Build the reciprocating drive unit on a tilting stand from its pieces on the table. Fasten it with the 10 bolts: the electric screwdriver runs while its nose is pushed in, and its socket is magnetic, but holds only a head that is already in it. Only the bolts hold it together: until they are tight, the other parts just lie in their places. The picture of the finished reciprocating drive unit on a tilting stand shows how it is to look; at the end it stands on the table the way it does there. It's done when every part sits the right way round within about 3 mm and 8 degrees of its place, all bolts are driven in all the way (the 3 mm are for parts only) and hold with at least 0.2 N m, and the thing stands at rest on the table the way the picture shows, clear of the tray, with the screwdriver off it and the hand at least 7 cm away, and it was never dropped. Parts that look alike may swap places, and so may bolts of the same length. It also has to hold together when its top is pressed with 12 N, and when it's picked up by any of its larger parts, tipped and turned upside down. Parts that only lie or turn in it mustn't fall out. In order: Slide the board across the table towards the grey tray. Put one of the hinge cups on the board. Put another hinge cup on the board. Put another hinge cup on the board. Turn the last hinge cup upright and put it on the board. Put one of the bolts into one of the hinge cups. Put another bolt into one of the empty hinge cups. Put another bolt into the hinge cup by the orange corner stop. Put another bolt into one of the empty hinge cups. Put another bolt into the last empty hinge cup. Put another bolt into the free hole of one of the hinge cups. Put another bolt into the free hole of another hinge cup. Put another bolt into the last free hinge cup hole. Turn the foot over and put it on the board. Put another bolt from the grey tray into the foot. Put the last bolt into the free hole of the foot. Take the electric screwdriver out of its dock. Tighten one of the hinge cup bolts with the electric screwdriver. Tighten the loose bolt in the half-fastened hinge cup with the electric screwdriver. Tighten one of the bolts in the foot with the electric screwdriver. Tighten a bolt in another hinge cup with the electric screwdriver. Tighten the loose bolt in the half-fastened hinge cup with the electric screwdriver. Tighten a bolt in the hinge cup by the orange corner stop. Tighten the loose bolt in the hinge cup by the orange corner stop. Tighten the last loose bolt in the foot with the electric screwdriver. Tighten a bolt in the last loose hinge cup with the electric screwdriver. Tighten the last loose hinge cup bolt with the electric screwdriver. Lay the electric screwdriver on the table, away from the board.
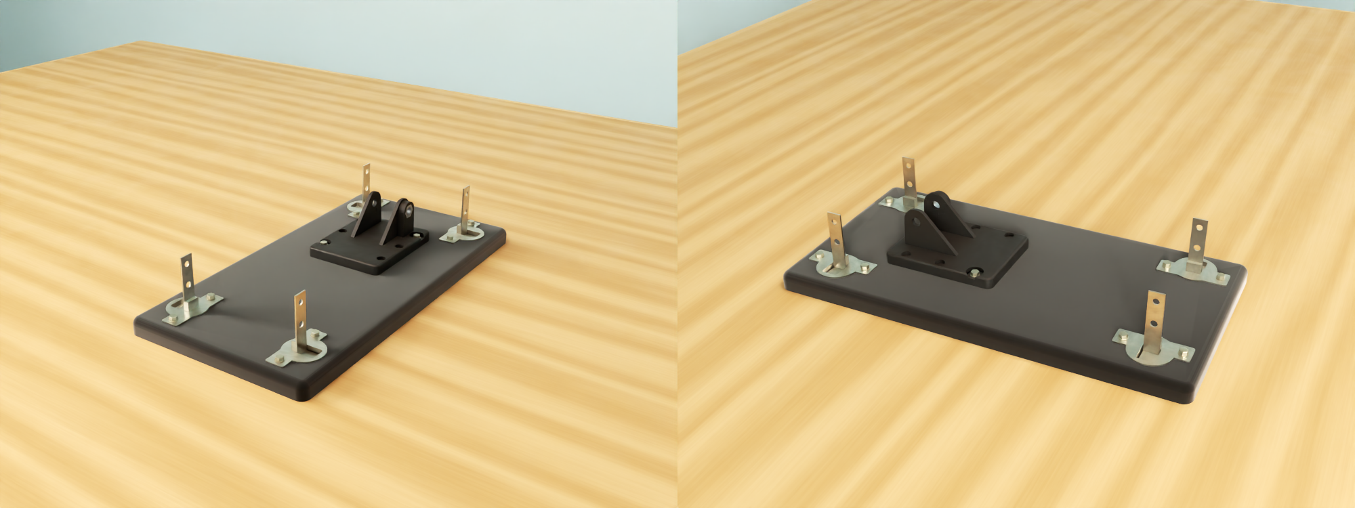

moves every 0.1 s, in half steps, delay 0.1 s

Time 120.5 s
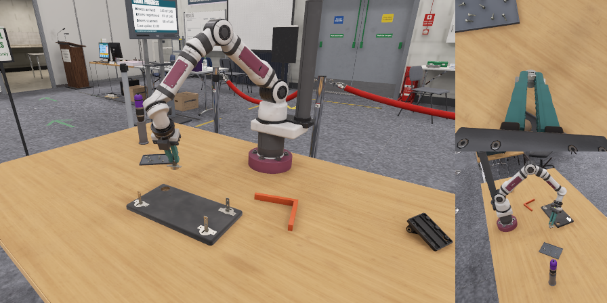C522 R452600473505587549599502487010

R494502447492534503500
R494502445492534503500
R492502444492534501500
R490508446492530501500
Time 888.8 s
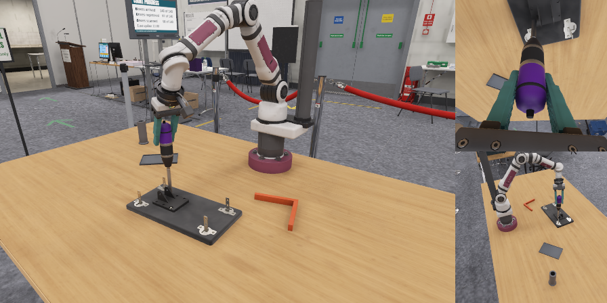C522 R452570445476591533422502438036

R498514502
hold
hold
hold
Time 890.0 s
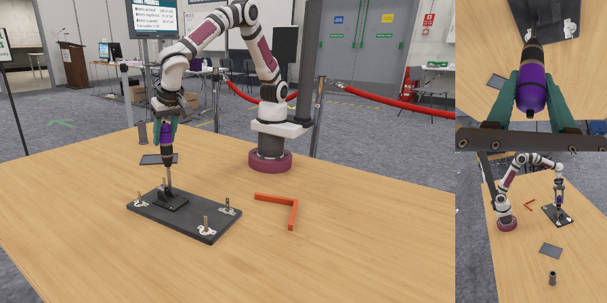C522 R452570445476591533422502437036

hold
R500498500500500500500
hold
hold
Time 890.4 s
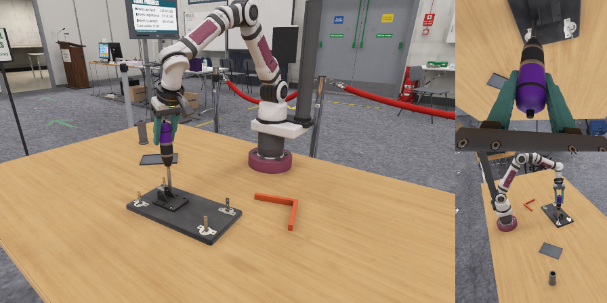C522 R452569445476591533422502437036

hold
hold
hold
hold
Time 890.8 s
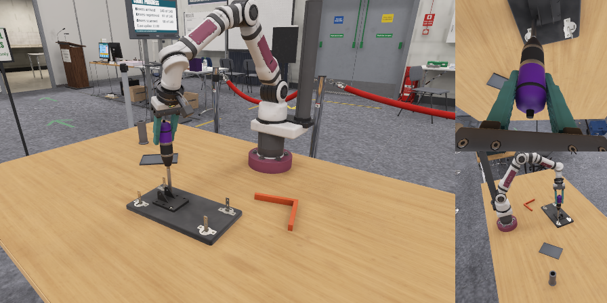C522 R452570445476591533422502438036

hold
hold
hold
hold
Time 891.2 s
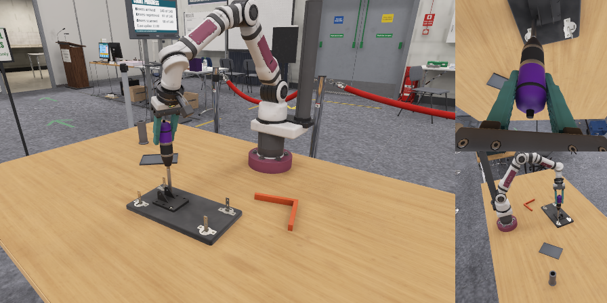C522 R452570445476591533422502438036

hold
hold
hold
hold
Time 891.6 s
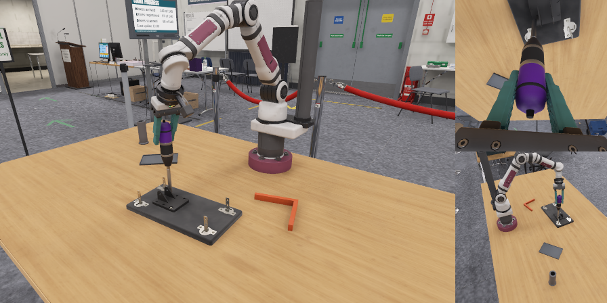C522 R452570445476591533422502438036

hold
hold
hold
hold
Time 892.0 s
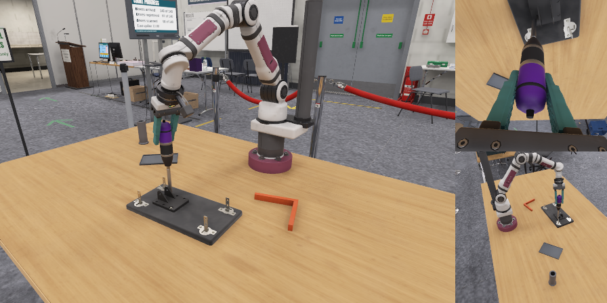C522 R452570445476591533422502438036

hold
hold
hold
hold
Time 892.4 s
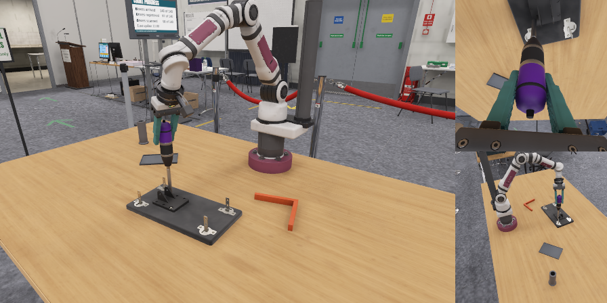C522 R452570445476591533422502438036

hold
hold
hold
hold
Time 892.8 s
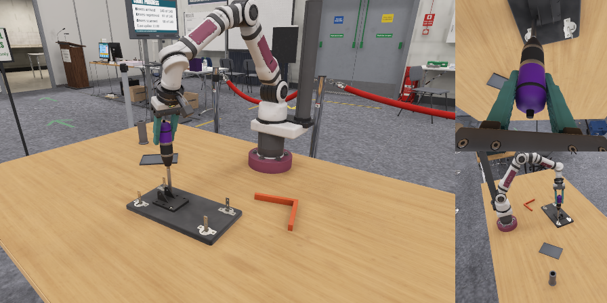C522 R452570445476591533422502438036

hold
hold
hold
hold
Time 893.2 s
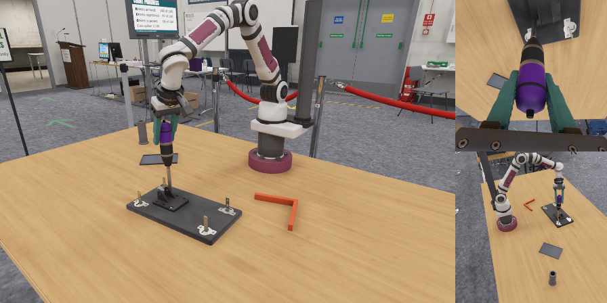C522 R452570445476591533422502438036

hold
hold
hold
hold
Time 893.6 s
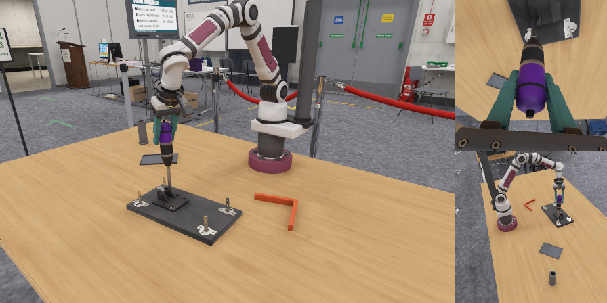C522 R452570445476591533422502438036

hold
hold
hold
hold
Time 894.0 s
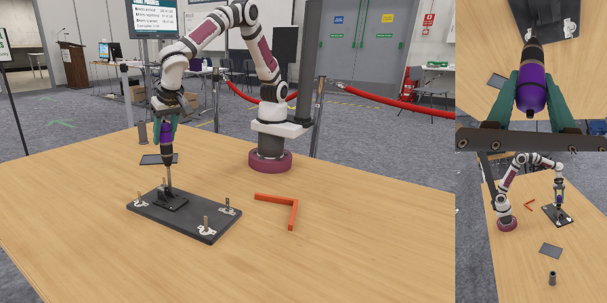C522 R452570445476591533422502438036

hold
hold
hold
hold
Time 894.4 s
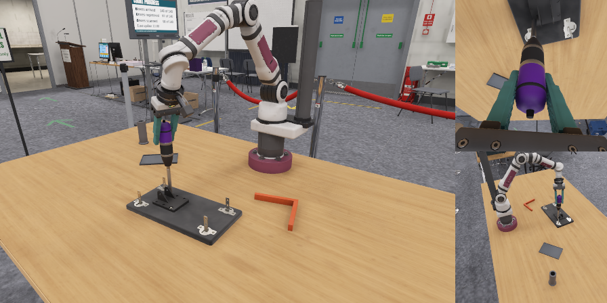C522 R452570445476591533422502438036

hold
hold
hold
R500502500500500502500
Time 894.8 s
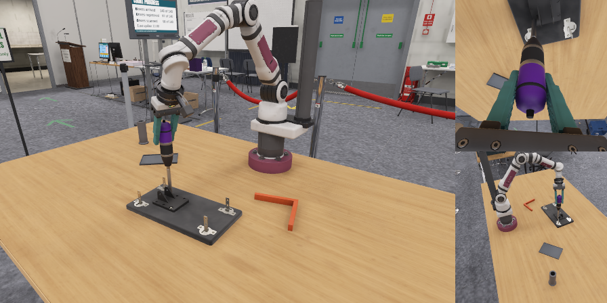C522 R452570445476591533422502438036

R498502502
R496502501
R494504501
R492504499
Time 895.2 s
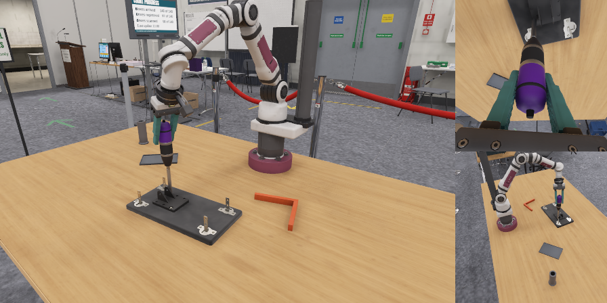C522 R452570445476591533422502438036

R492502499499500504500
hold
hold
R498504500
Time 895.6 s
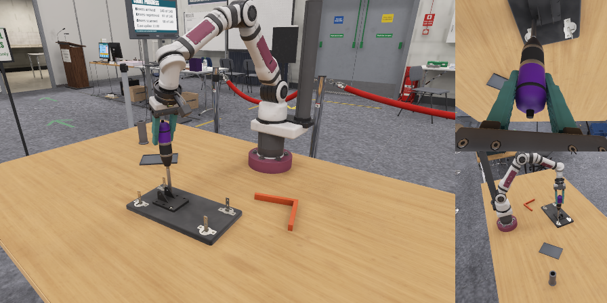C522 R452570445478592533422503438036

R500506500
R502508500
R502508500
R500510500
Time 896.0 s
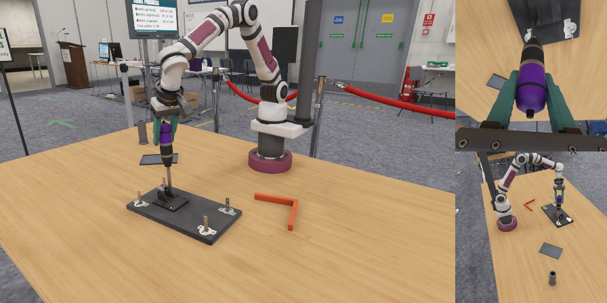C522 R452570445476591533422502438036

hold
hold
hold
hold
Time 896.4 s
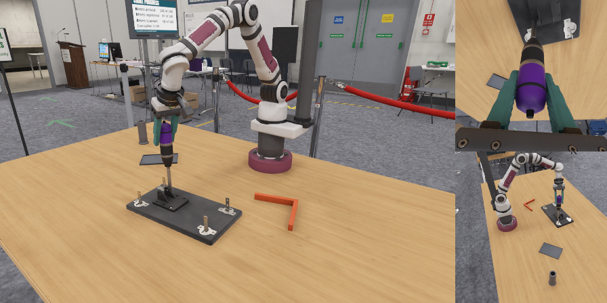C522 R452570445476591533422502438036

hold
R498512502
hold
hold
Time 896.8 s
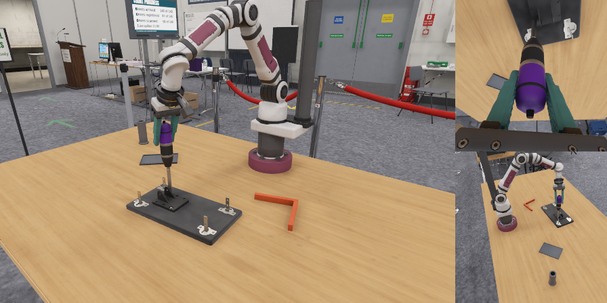C522 R452570445476591533422502438036

hold
hold
hold
R500514500
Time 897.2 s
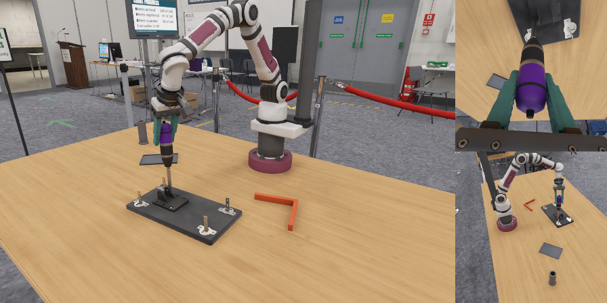C522 R452570445476591533422502438036

hold
hold
R498514502
hold
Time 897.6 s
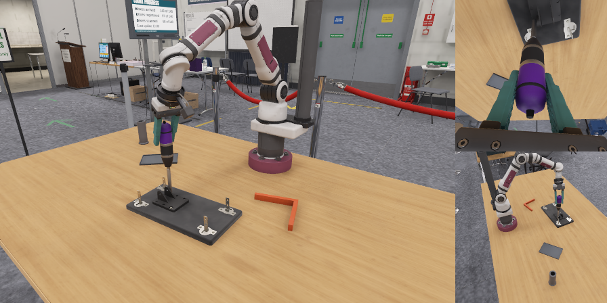C522 R452570445476591533422502438036

hold
hold
R498516502
hold
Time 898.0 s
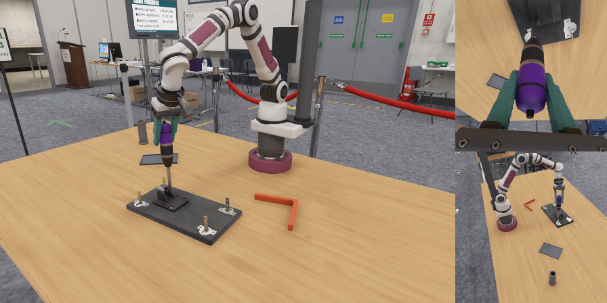C522 R452570445476591533422502438036

hold
hold
hold
hold
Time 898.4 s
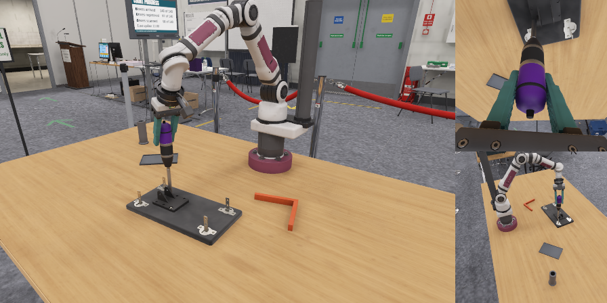C522 R452570445476591533422502438036

hold
hold
R500518502
hold
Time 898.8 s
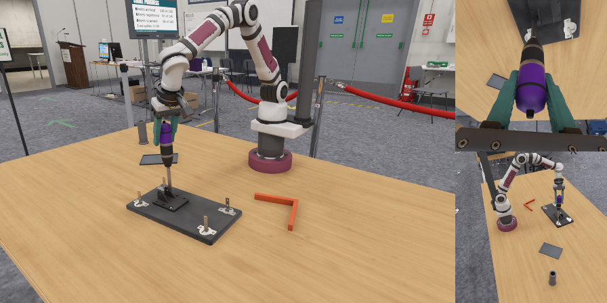C522 R452570445476591533422502438036

hold
R498518502
hold
R500498500500500500500
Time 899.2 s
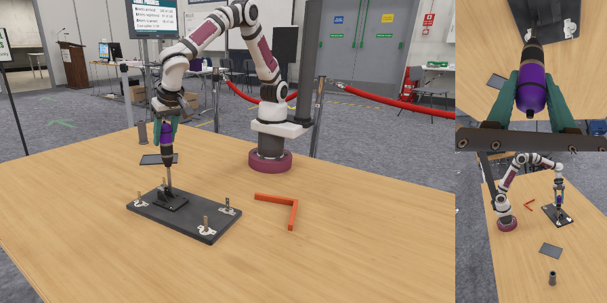C522 R452570445476591533422502438036

hold
hold
hold
hold
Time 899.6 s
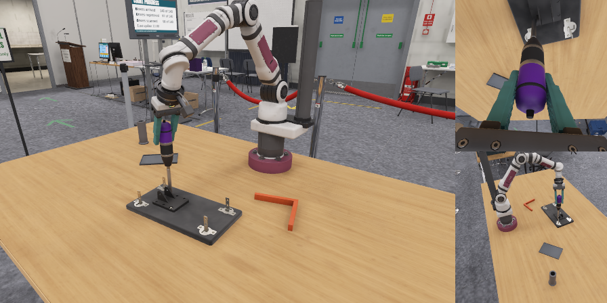C522 R452570445476591533422502438036

hold
hold
hold
hold
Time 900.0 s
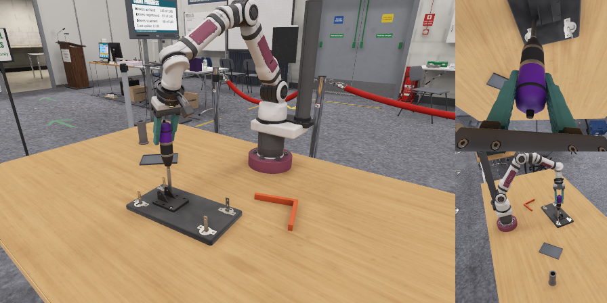C522 R452570445476591533422502438036

hold
hold
hold
hold
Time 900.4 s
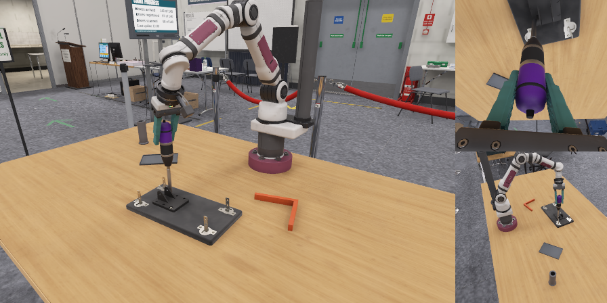C522 R452570445476591533422502438036

hold
hold
hold
hold
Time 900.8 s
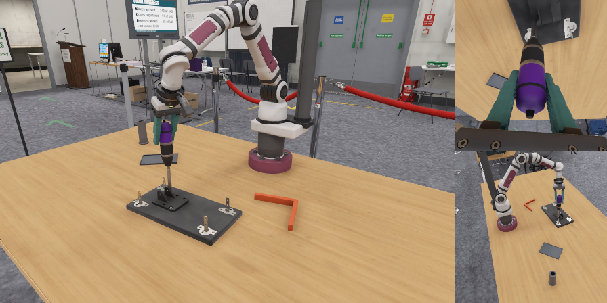C522 R452570445476591533422502438036

hold
hold
hold
hold
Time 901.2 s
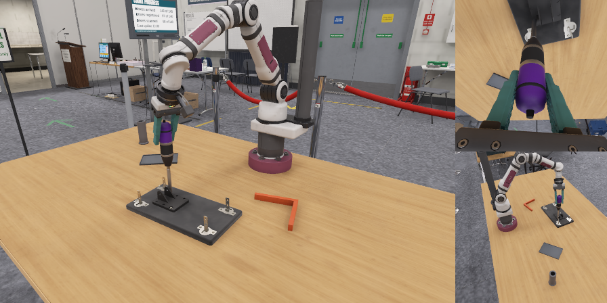C522 R452570445476591533422502438036

hold
hold
hold
hold
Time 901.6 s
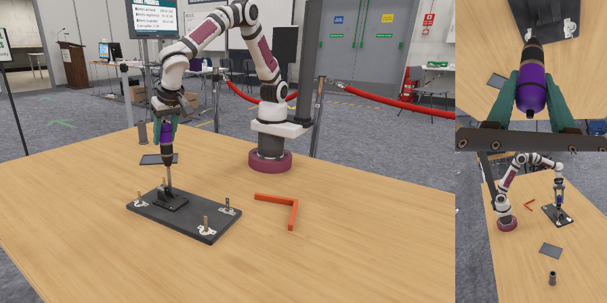C522 R452570445476591533422502438036

hold
hold
hold
hold
